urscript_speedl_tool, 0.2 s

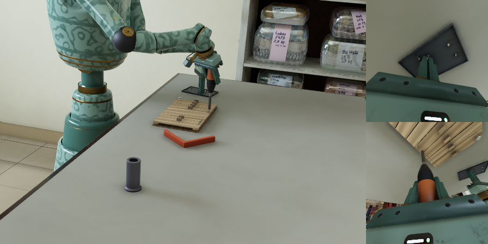R 150 494 1857, 33 89 33, -71 0 71, 37. L 122 628 2156, 0 100 -1, -25 1 97, 2. Base. Camera 643, 2 34 94, 100 -6 0

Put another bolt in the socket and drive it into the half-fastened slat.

speedl(in_tool([0.007, -0.001, 0.012, 0.00, 0.00, 0.00]), a=5) # right
rq_move(255) # right
speedl(in_tool([0.000, 0.000, 0.000, 0.00, 0.00, 0.00]), a=5) # left
rq_move(243) # left
set_base([0.000, 0.000, 0.00])
